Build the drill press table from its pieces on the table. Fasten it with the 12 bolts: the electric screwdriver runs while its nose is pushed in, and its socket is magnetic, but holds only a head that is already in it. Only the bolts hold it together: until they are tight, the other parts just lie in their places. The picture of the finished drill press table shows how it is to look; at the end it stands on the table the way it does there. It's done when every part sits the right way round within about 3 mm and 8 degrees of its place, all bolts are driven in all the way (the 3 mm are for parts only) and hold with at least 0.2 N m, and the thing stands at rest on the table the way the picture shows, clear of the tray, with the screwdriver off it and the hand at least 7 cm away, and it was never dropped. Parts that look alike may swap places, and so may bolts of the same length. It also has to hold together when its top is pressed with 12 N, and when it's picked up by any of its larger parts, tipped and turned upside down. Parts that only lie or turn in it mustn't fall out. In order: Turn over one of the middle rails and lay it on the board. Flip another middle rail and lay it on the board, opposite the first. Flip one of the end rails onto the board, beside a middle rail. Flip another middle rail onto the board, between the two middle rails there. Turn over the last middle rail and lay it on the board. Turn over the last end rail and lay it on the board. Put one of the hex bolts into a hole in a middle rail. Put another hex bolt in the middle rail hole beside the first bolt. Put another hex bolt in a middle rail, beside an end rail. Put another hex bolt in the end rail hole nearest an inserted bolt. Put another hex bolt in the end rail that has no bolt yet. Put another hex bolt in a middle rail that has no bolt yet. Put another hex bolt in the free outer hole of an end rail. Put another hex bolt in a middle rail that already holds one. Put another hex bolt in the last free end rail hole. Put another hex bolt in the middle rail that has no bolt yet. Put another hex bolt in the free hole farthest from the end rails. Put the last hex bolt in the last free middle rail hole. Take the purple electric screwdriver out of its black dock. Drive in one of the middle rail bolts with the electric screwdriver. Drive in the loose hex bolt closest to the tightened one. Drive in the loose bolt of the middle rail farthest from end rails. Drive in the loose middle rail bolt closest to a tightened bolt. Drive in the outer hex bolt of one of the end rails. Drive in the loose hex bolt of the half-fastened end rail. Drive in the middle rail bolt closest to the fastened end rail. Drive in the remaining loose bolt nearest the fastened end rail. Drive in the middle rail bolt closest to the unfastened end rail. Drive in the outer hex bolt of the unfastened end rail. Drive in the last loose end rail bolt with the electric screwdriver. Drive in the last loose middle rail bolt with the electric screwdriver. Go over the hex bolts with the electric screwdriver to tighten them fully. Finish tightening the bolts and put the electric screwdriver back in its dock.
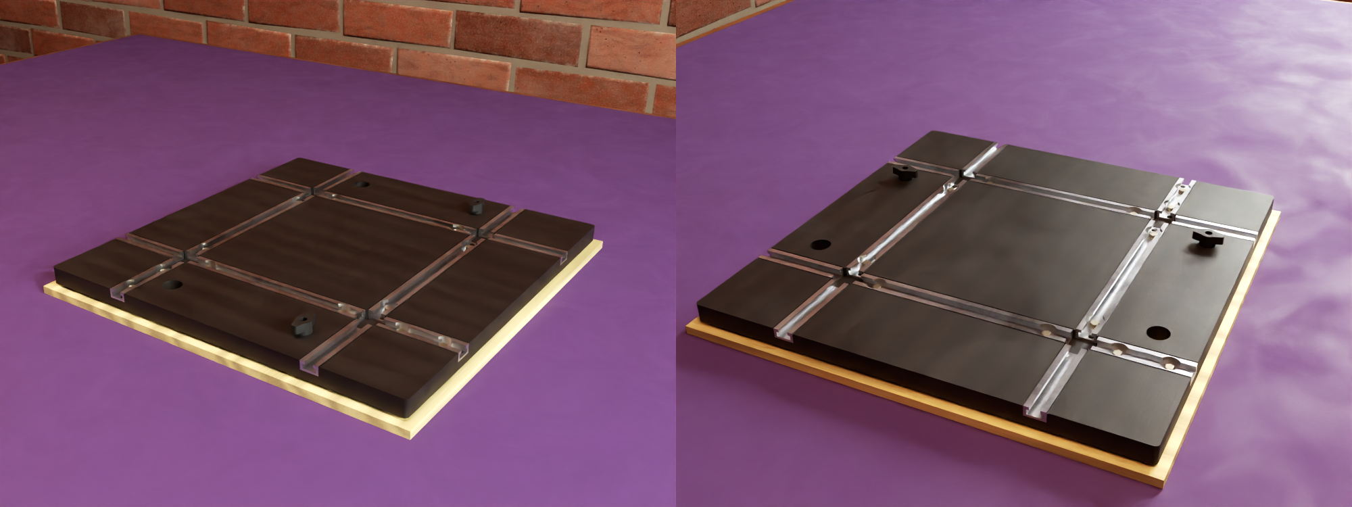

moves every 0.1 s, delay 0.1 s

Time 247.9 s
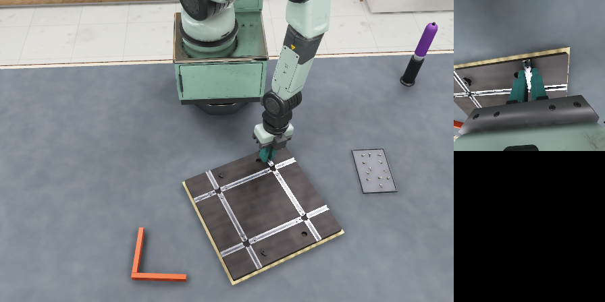C554 R527759437490599496590511543013e537620448

R501501501501500498500
R501501501502500498500
R500501500502500496500
R500501500502500494500
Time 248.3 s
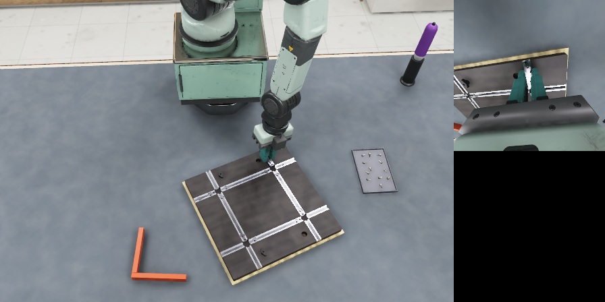C554 R527760437493600497590508542013e533620444

R500500500502500495500
R500500499502499496500
hold
hold
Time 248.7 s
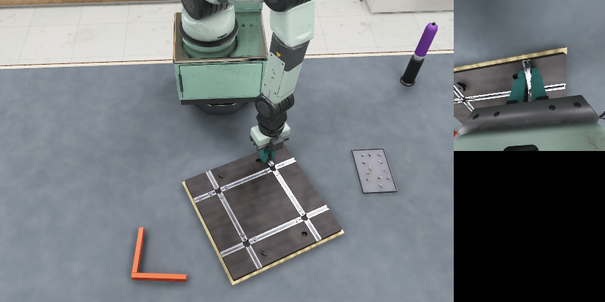C554 R527760437500600500590500543013e526619439

hold
hold
R500500500500500500515
R500500500500500500506
hold
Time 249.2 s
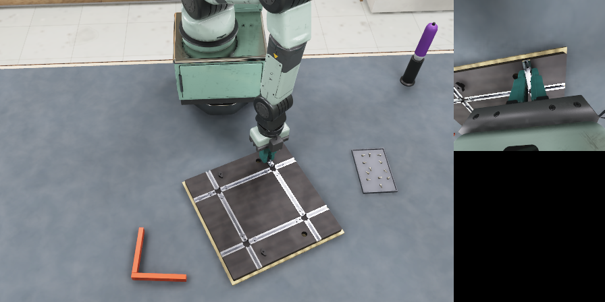C554 R527760437500600500590500543014e526619440

hold
hold
hold
hold
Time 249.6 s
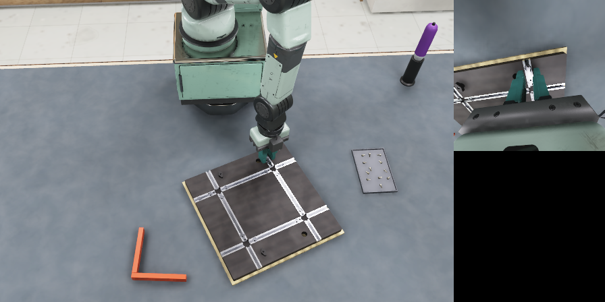C554 R527760437500600500590500543019e526619440

R500498500
R500496500500500500489
R500497500
hold
hold
